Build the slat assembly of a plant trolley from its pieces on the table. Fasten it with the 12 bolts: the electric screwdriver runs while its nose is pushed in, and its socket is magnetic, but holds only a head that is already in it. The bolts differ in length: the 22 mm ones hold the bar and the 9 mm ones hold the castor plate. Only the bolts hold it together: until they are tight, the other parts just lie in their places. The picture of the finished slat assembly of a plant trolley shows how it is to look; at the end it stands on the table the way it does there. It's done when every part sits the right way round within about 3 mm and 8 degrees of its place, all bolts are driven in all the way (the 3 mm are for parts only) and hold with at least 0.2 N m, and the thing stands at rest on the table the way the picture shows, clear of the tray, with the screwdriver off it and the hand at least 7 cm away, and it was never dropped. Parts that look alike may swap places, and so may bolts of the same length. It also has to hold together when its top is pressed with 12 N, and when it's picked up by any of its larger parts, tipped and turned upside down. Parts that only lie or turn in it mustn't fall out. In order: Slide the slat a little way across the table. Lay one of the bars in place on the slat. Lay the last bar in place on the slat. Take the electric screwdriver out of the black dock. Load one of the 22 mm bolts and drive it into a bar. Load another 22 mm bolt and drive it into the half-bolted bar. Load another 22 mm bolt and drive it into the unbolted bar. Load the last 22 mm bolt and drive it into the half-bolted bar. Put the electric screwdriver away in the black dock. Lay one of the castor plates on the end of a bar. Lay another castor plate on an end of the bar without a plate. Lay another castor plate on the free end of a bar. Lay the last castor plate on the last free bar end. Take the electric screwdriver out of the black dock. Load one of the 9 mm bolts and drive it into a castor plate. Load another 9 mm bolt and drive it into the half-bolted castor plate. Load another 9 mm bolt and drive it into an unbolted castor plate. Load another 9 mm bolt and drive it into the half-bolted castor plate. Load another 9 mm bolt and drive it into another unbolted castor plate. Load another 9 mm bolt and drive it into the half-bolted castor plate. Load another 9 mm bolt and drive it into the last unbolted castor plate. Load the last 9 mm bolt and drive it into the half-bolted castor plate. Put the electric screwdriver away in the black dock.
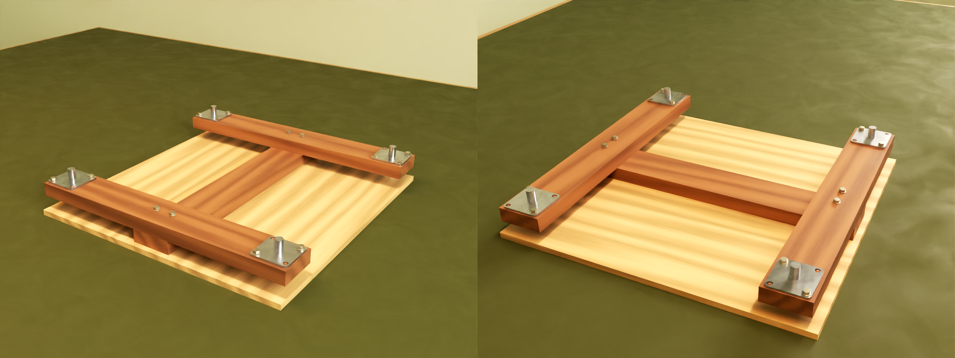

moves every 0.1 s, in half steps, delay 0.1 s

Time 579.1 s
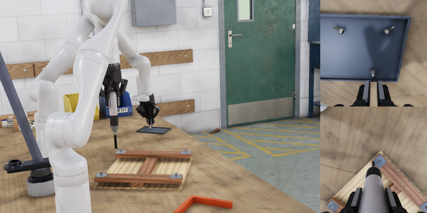C511 R451579679499600501583501556032e461486602 L483630802510597522408500540009e435495750

hold
hold
hold
hold
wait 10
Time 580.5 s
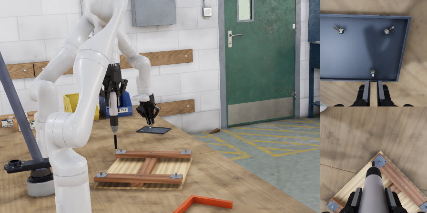C511 R451579679499600501583501556032e461486602 L483630802510597522408500540009e435495750

hold
hold
hold
hold
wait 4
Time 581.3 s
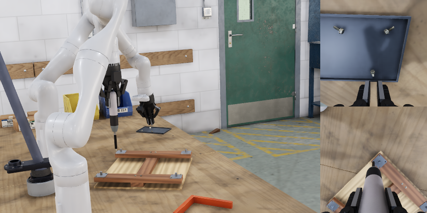C511 R451579679499600501583501556032e461486602 L483630802510597522408500540009e435495750

hold
hold
hold
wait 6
R502502501 L500504500506508496500
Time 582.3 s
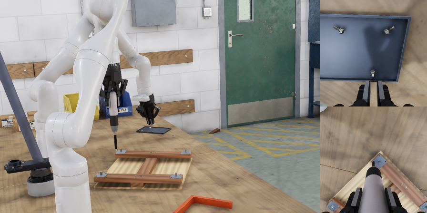C511 R451579679499600501583501556032e461486602 L483630802510597522408500540009e435495750

R503506499 L501508498511516494500
R503508499 L500512496510512496500
R501504498 L502512496
R500502500 L501512498
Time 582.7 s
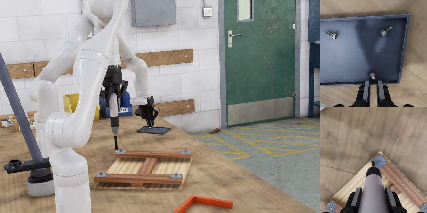C511 R451580679499600501583501556032e462487602 L483633802515595527412500547009e435494748

R500502500 L498510499500500500500
hold
R500500500 L500502500500500500491
R500500500
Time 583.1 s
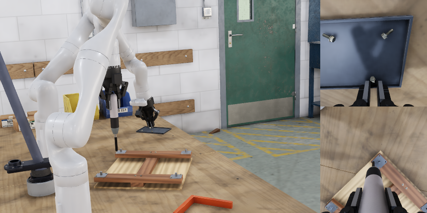C511 R451581679499600501583501556032e462487602 L483634802515595527412500547009e436495749

R500502500
hold
L500504500
hold
